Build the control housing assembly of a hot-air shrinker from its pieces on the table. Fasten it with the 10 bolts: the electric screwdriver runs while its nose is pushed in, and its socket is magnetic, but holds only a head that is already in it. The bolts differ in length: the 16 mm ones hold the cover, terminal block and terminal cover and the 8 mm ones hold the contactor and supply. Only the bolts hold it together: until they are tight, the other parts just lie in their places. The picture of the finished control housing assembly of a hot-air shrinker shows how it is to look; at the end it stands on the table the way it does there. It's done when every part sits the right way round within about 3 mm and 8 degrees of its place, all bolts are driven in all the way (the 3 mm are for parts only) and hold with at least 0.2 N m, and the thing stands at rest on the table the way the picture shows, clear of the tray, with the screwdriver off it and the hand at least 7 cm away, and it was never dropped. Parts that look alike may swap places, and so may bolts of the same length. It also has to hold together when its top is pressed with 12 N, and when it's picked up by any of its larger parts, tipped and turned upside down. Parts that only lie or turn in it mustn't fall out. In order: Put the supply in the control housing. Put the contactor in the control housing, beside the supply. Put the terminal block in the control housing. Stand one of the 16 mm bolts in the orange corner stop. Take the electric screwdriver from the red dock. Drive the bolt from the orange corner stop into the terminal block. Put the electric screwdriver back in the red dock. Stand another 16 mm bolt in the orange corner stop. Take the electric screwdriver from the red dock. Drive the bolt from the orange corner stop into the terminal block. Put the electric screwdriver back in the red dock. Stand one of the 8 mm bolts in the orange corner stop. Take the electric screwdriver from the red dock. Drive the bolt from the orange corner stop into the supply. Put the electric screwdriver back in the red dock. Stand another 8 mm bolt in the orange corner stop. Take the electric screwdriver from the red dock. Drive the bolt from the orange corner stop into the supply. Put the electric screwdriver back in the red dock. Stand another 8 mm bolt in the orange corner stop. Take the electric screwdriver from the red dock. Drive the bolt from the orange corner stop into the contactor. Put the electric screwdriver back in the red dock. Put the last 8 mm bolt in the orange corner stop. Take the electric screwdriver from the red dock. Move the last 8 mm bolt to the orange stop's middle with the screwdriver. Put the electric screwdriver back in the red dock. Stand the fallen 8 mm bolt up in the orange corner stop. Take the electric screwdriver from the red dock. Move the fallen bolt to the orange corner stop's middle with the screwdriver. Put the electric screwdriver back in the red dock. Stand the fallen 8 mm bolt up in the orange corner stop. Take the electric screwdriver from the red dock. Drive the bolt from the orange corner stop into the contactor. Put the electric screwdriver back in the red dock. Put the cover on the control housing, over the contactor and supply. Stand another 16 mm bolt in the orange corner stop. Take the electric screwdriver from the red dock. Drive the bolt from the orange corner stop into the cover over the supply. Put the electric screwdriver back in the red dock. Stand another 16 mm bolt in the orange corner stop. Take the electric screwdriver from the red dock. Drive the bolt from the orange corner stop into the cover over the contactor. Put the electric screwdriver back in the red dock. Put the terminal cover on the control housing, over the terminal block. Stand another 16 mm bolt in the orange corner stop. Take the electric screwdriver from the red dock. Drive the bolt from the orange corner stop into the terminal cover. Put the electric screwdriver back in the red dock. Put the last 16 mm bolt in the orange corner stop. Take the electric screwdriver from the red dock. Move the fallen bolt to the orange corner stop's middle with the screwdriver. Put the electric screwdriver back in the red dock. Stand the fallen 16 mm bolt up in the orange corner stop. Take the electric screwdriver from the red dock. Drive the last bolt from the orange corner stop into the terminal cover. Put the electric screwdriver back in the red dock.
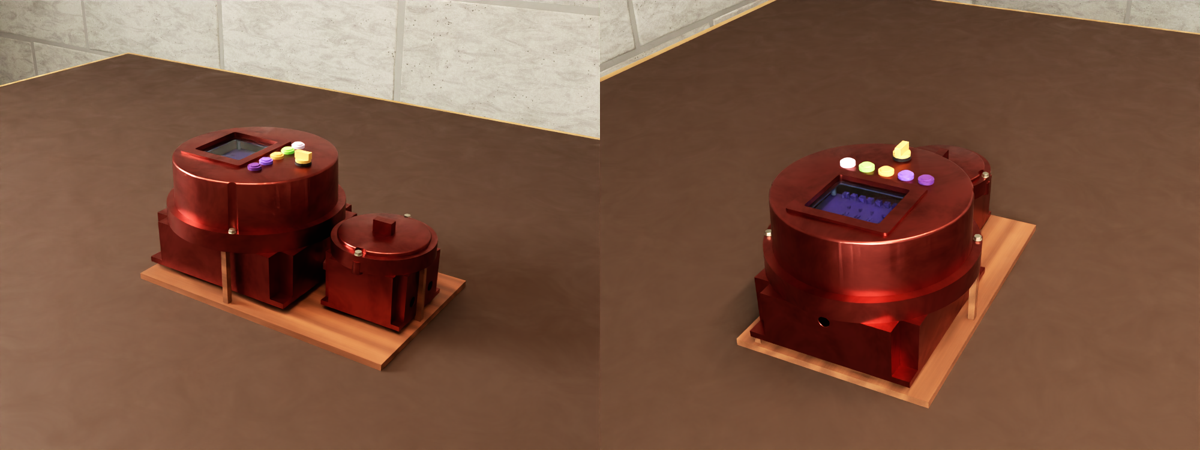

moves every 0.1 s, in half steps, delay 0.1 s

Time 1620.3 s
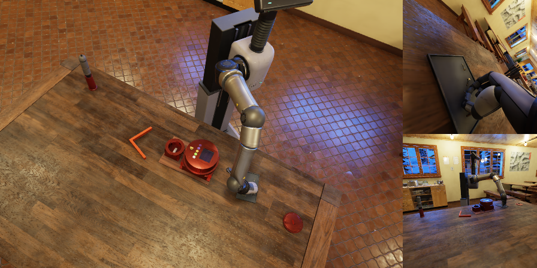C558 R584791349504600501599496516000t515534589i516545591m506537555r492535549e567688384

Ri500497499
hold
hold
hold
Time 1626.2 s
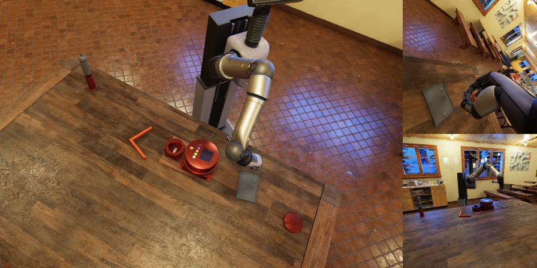C558 R570736360503600501599497510000t515534590i516545591m506537556r492535550e569657413

B440506461
B436506458
B436507457
B437507458
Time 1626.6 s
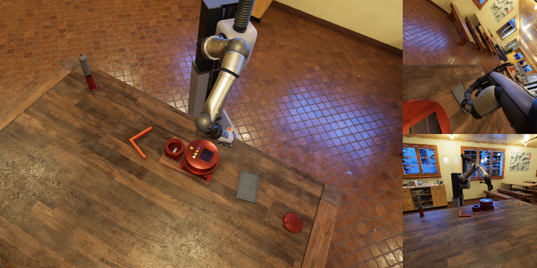C558 R544736386504600500600496498000t515534590i516545591m506537556r492535550e550657437

B440506461
B446505465
B454504470
B464503476
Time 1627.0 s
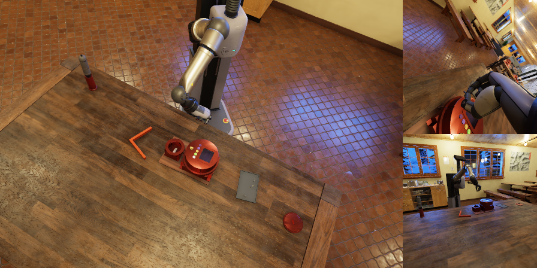C558 R522736413504600499599496486000t515534590i516545591m506537556r492535550e533657464

B475502483
B487501491
hold
hold
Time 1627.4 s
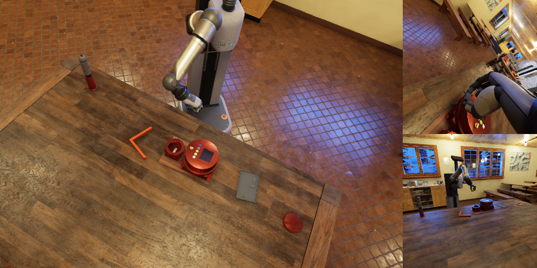C558 R515736424504600499598496482000t515534590i516545591m506537556r492535550e527657477

hold
hold
hold
hold
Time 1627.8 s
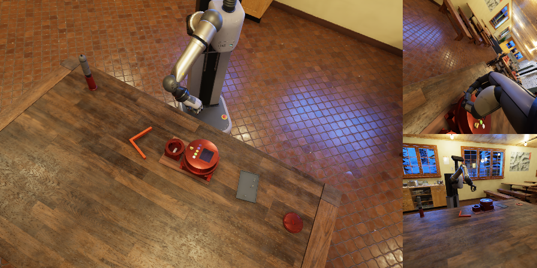C558 R515736423504600500598496482000t515534590i516545591m506537556r492535550e527657477

hold
hold
hold
hold
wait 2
